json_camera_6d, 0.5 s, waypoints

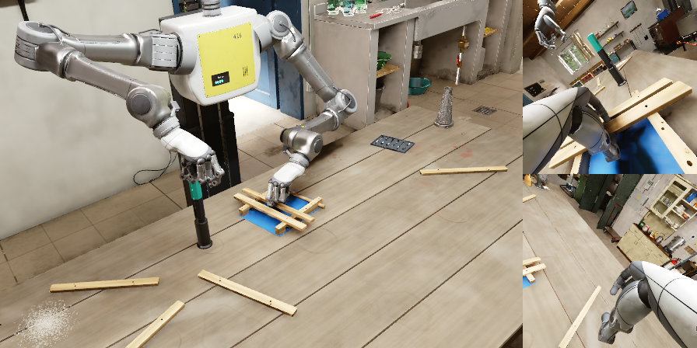R -143 24 1124, 8 86 50, 88 17 -43, 22, tips 15 24 122, 17 78 123, 7 47 81, -11 43 71. L 48 103 1509, -14 94 30, 62 -15 77, 9, tips 17 -33 121, 18 -68 123, 7 -49 68, -11 -47 60. Base. Camera 876, -7 -86 -50
{"right": {"position": [-0.143, 0.024, 1.124], "rotation": [0.461, -0.474, 0.750, 0.884, 0.173, -0.434], "gripper": 0.022, "thumb": [0.015, 0.024, 0.122], "index": [0.017, 0.078, 0.123], "middle": [0.007, 0.047, 0.081], "ring": [-0.011, 0.043, 0.071]}, "left": {"position": [0.048, 0.103, 1.509], "rotation": [-0.771, -0.295, 0.564, 0.620, -0.150, 0.770], "gripper": 0.009, "thumb": [0.017, -0.033, 0.121], "index": [0.018, -0.068, 0.123], "middle": [0.007, -0.049, 0.068], "ring": [-0.011, -0.047, 0.060]}, "base": [0.000, 0.000, 0.000]}

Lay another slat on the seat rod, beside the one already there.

{"right": {"position": [-0.142, 0.024, 1.124], "rotation": [0.462, -0.476, 0.748, 0.883, 0.173, -0.435], "gripper": 0.022, "thumb": [0.016, 0.024, 0.122], "index": [0.017, 0.078, 0.124], "middle": [0.007, 0.047, 0.081], "ring": [-0.011, 0.043, 0.072]}, "left": {"position": [0.049, 0.101, 1.507], "rotation": [-0.772, -0.300, 0.561, 0.619, -0.149, 0.772], "gripper": 0.000, "thumb": [0.017, -0.045, 0.118], "index": [0.020, -0.056, 0.118], "middle": [0.007, -0.048, 0.068], "ring": [-0.011, -0.047, 0.060]}, "base": [0.000, 0.000, 0.000]}
